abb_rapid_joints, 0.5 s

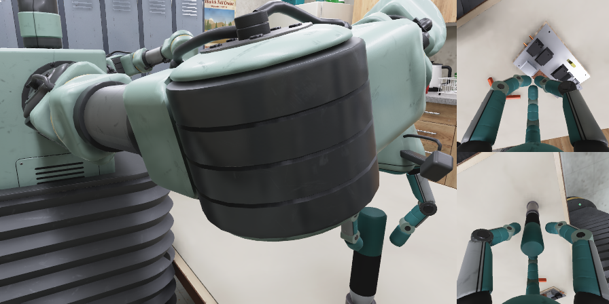R joints 139 84 -124 115 -124 126 37, 347 -464 207, 0 0 -100, -64 77 0, 48, tips 0 -32 146, 28 16 146, -28 16 146. L joints 94 59 -75 117 -129 133 108, 418 298 211, 0 0 -100, -12 99 0, 7, tips 0 12 147, 10 -6 147, -10 -6 147. Torso joints 284. Base. Camera -8 -716 421, 48 83 -27, 87 -50 1
T_ROB_R: MoveAbsJ [138.8,83.8,-124.1,115.1,-124.2,126.4,36.5], vmax, fine, tool0;
T_ROB_R: g_MoveTo 48.0;
T_ROB_R: Set_thumb [0.0,-31.6,146.4];
T_ROB_R: Set_index [28.1,16.2,146.3];
T_ROB_R: Set_middle [-27.6,16.1,146.4];
T_ROB_L: MoveAbsJ [93.9,58.9,-75.3,116.9,-128.8,132.5,107.9], vmax, fine, tool0;
T_ROB_L: g_MoveTo 7.5;
T_ROB_L: Set_thumb [0.0,11.8,146.8];
T_ROB_L: Set_index [10.3,-5.6,146.5];
T_ROB_L: Set_middle [-10.3,-5.5,146.9];
Set_torso [284.2];
Set_base [0.0,0.0,0.0];

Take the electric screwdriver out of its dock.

T_ROB_R: MoveAbsJ [130.2,86.0,-125.5,117.5,-122.9,113.7,43.7], vmax, fine, tool0;
T_ROB_R: Set_thumb [0.0,-31.7,146.4];
T_ROB_R: Set_index [28.2,16.2,146.2];
T_ROB_R: Set_middle [-27.6,16.2,146.3];
T_ROB_L: g_MoveTo 8.1;
T_ROB_L: Set_thumb [0.0,12.0,146.9];
T_ROB_L: Set_index [10.5,-5.8,146.7];
T_ROB_L: Set_middle [-10.6,-5.8,147.0];
Set_base [0.0,-0.2,0.0];
